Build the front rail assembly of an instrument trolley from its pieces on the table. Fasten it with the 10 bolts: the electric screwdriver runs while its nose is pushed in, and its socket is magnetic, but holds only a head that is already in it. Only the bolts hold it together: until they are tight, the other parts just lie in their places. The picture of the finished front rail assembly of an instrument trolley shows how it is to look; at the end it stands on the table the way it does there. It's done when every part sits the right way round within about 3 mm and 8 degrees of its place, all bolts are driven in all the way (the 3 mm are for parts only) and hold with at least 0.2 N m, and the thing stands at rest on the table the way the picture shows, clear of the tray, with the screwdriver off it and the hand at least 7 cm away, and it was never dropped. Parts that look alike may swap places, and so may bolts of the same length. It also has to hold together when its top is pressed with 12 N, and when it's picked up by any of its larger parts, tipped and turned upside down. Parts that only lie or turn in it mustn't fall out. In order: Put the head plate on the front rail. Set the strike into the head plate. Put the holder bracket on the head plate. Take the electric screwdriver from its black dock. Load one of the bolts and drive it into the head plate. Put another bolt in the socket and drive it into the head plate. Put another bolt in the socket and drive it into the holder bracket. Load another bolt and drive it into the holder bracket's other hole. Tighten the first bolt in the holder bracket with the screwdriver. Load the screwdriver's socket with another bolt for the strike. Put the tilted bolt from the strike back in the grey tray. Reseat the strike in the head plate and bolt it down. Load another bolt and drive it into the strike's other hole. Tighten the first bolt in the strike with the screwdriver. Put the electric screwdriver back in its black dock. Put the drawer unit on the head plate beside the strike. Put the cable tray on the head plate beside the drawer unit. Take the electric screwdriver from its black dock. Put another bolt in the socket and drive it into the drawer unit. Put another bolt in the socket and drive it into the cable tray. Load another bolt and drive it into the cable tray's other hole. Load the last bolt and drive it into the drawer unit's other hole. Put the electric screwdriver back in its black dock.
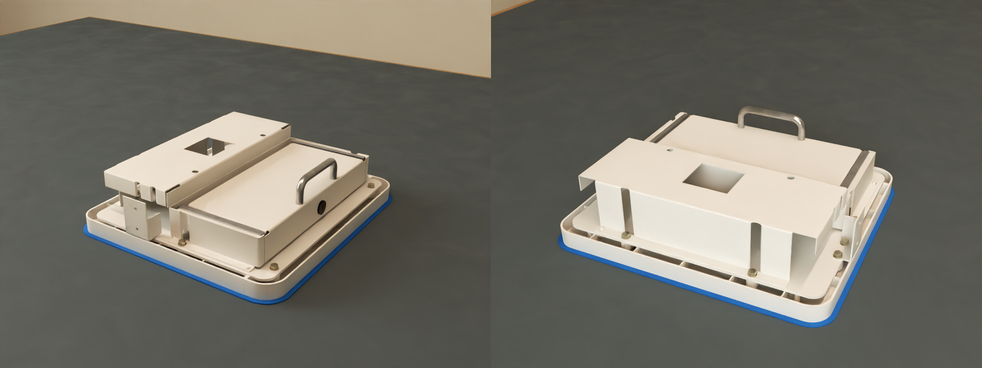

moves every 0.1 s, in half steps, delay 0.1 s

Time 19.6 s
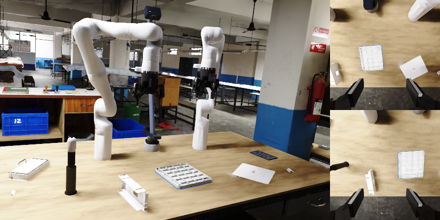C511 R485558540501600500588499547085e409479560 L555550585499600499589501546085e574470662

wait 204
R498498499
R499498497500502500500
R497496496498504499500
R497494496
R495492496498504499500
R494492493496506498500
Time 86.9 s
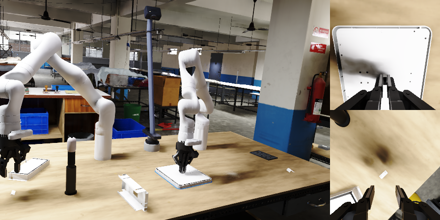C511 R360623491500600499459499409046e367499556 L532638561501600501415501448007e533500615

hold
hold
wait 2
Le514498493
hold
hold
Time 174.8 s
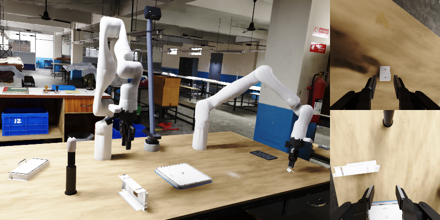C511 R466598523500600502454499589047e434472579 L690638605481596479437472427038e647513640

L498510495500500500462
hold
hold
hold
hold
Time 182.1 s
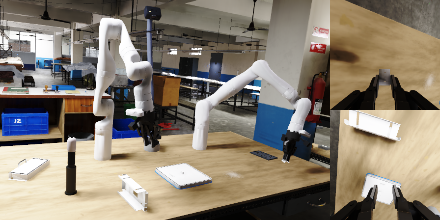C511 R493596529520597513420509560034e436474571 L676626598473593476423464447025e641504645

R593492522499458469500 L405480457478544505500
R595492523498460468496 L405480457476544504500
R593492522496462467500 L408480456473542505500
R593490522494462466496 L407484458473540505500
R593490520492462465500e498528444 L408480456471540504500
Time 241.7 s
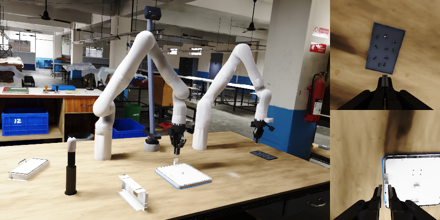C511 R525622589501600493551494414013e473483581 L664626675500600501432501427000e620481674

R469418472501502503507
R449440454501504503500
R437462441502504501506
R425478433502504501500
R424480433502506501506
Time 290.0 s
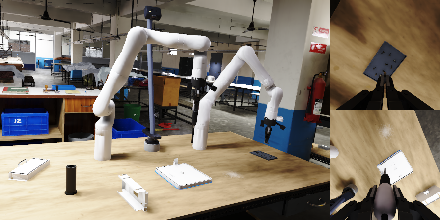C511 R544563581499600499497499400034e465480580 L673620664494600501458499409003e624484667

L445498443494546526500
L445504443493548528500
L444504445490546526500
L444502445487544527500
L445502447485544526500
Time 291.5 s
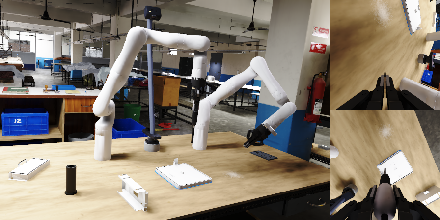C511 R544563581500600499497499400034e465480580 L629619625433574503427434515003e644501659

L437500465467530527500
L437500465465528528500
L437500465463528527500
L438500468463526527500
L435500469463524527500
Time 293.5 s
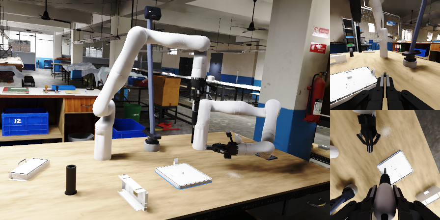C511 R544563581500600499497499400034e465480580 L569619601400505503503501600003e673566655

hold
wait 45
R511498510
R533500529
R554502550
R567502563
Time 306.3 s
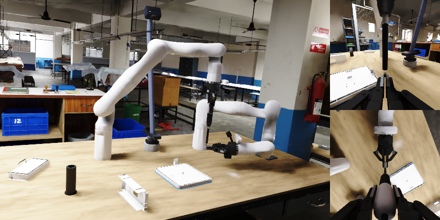C511 R567567602500600499497499400034e490493588 L569619601400506503503500600003e673567656

R500506496
R500506500
R500506500
R499508502
R499510502
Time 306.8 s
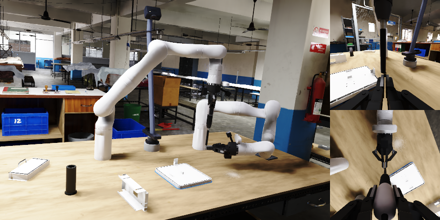C511 R567569601498600499497499400034e491494587 L569619601400506503503500600003e673567656

hold
hold
R500498500
R500492500
R498488504 L500498500
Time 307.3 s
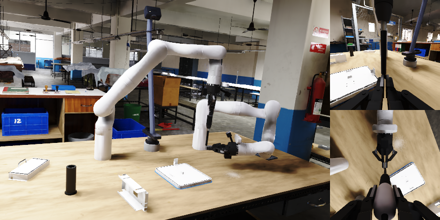C511 R567570601498600499497499400034e490494587 L569619601400506503503500600003e673567656

R495484506499500497500
R497484507
hold
hold
hold
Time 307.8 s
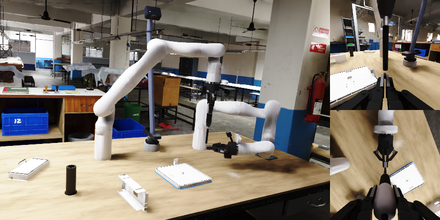C511 R566568602499600499497499400034e489492588 L569619601400506503503500600003e673567656

Re494492522 Le505524518
hold
hold
hold
hold
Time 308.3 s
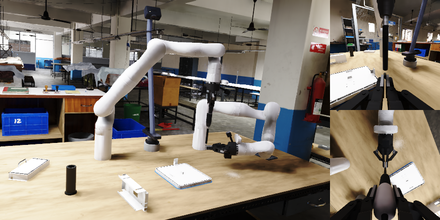C511 R566568602499600499497499400034e489492591 L569619601400506503503500600003e674570658

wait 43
R500500500
R500502500
R499506502498500499500
R499506502
R499506502
R500508500
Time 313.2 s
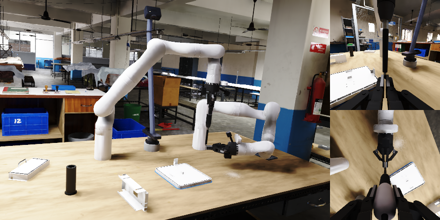C511 R566569602500600498497498400034e488491591 L569619601400506503503500600003e674570658

R500516500
R500518500
R500520500
R498518499
R498512499
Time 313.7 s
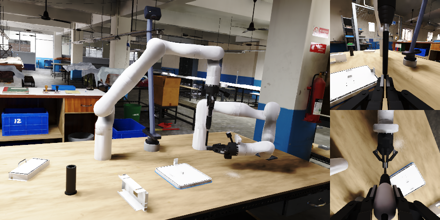C511 R566571602500600498497498400034e488491591 L569620601400506503503500600003e674570658

R501498498
R500488500
L500498500500498500495
hold
R500498500 L500500500500500500500
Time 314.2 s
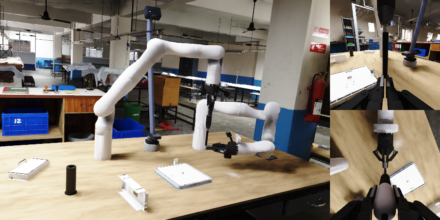C511 R566570602500600498497498400034e488491591 L568619601400506503503501600003e674570658

hold
hold
hold
hold
L500500500
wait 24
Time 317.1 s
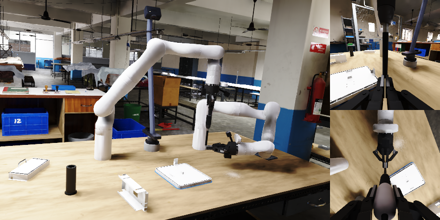C511 R566570602500600498497498400034e488491591 L568619601400506503503501600002e674570658

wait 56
L500500500500500500514
L500500500500500500503
R500496500 L504500500
R501490498 L513500500
R499484493 L527498499
R490478484 L539498501499500497500
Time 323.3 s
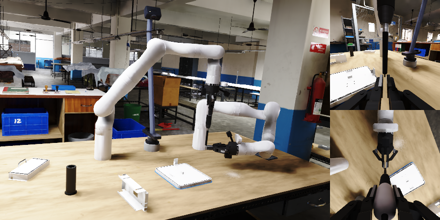C511 R566570602500600498497498400034e488491591 L570619601400506503503501600008e674570658

R478482463 L558498508495502491500
R464496436 L581500521490502480500
R454510420 L595502532486502469500
R451514417 L598502540484504464500
R453510418 L595504543482506463500
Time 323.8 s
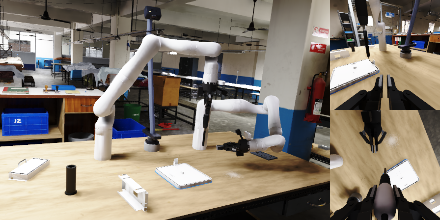C511 R559568589500600498497498400034e480487585 L588619605402520502504507600008e674559667

R452512415 L596504546483508461500
R450512414 L597506544483508461500
R452512415 L597502544483510461500
R454512416 L598502546486510460500
R454514416 L598502546486512460500
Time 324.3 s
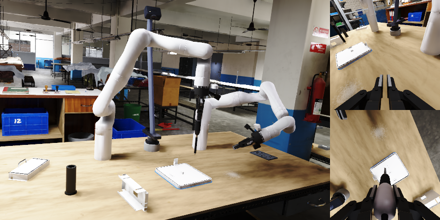C511 R546572567500600498497498400034e468482577 L614620616415552502514520597008e670538681

R454512416 L597502548486512460500
R453510418502500501500 L596500550488514461500
R453512418 L595500552488514459500
R454520420 L594504549490514460500
R464532436 L594504549490514460500
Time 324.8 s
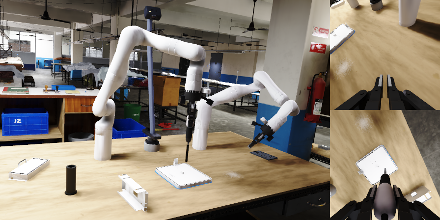C511 R534575547500600499497499400034e460481570 L638620628436577501531524592008e662523694

R478546458 L593504551490516460500
R489554481 L595502552493516459500
R494554493 L593502551495516460500
R498538499 L592502553495516460500
R500518500 L589504556495516460500
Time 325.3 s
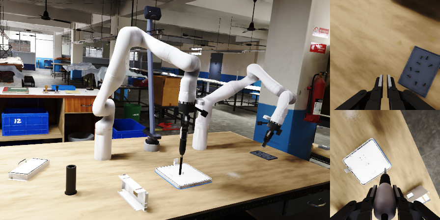C511 R527587535500600499497499400034e459482565 L663621641468595500551517584008e652512705

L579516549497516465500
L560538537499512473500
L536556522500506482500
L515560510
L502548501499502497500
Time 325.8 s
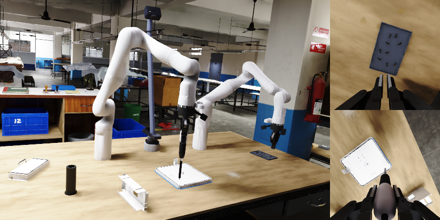C511 R527591535500600499497499400034e460483564 L684628653498600499565502576008e648510712

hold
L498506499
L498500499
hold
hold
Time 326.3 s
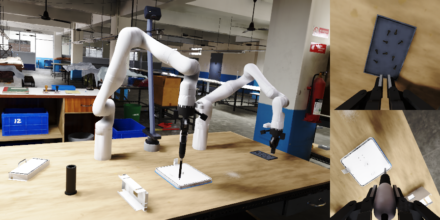C511 R527591535500600499497499400034e460483564 L685634654499600499565502576008e650513712

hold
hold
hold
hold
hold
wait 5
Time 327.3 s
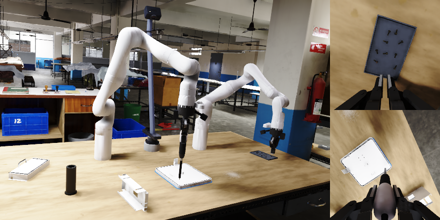C511 R527591535500600499497499400034e460483564 L685634654499600499565502576008e650513712

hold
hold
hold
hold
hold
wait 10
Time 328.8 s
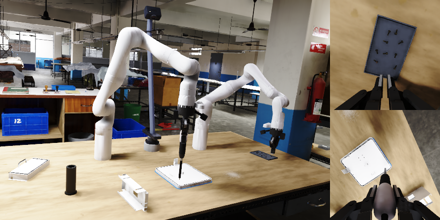C511 R527591535500600499497499400034e460483564 L685634654499600499565502576008e650513712

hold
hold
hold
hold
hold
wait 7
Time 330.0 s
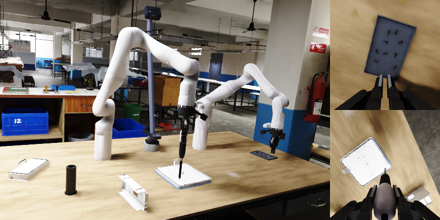C511 R527591535500600499497499400034e460483564 L685634654499600499565502576008e650513712

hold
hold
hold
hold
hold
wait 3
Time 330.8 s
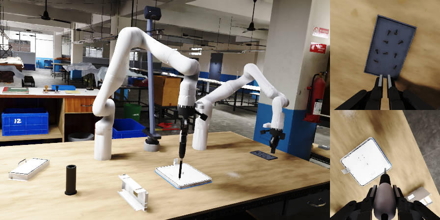C511 R527591535500600499497499400034e460483564 L685634654499600499565502576008e650513712

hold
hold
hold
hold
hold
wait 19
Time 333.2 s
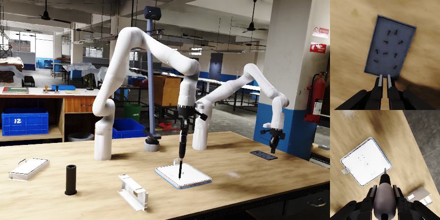C511 R527591535500600499497499400034e460483564 L685634654499600499565502576008e650513712

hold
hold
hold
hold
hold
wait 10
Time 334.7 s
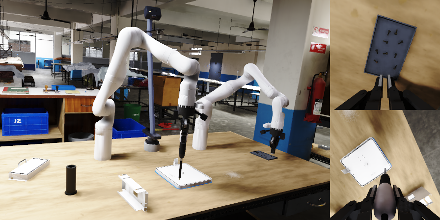C511 R527591535500600499497499400034e460483564 L685634654499600499565502576008e650513712

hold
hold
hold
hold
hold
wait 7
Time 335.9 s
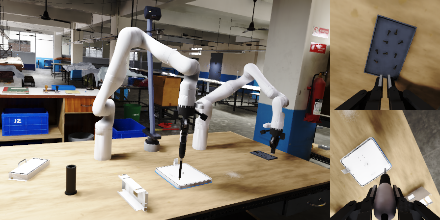C511 R527591535500600499497499400034e460483564 L685634654499600499565502576008e650513712

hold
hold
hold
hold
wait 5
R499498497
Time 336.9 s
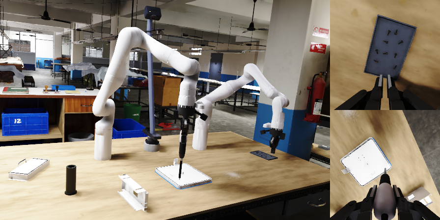C511 R527591535500600499497499400034e460483564 L685634654499600499565502576008e650513712

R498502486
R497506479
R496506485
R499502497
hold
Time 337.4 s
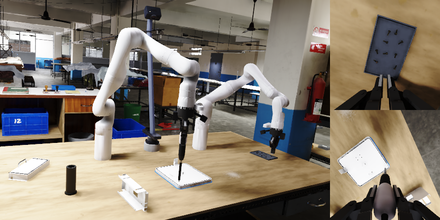C511 R527592532500600499497499400034e460484562 L685634654499600499565502576008e650513712

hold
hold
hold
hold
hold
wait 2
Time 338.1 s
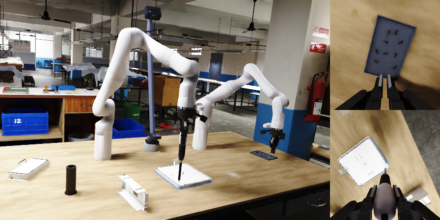C511 R527592532500600499497499400034e460484563 L685634654499600499565502576008e650513712

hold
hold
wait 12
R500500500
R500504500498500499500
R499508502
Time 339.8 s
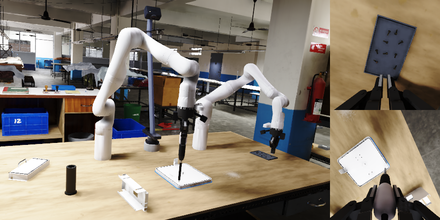C511 R527592532500600499497499400034e460484563 L685634654499600499565502576008e650513712

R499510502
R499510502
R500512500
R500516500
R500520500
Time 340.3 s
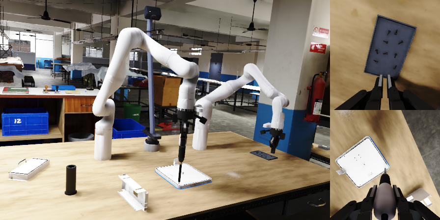C511 R527594532500600498497498400034e460484563 L685634654499600498565502576008e650513712

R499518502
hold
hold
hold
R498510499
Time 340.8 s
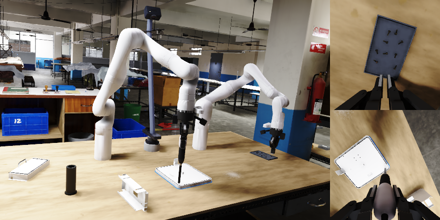C511 R527596532500600498497498400034e461484562 L685634654499600498565502576008e650513712

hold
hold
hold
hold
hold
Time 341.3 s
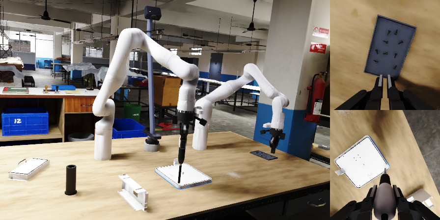C511 R527596532500600498497498400034e461484562 L685634654499600498565502576008e650513712

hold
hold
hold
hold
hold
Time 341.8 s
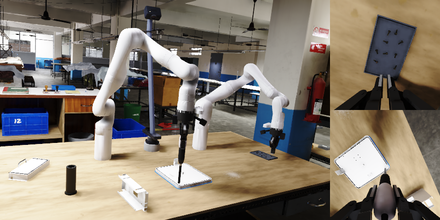C511 R527596532500600498497498400034e461484562 L685634654499600498565502576008e650513712

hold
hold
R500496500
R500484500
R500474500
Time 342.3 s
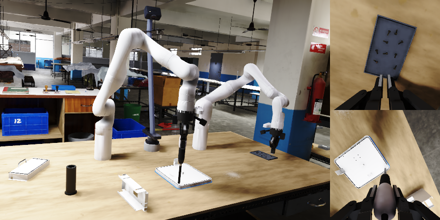C511 R527596532500600498497498400034e461484562 L685634654499600498565502576008e650513712

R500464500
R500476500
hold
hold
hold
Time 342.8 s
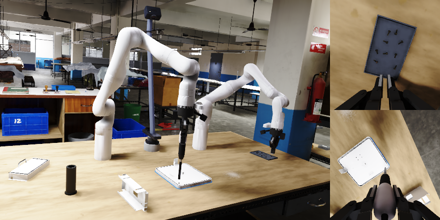C511 R526591532500600498497498400034e459483563 L685634654499600499565502576008e650513712

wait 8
L497500501
L478500505500502500500
L455500512500506500500
L444500515500508500500
L448498515500508500500
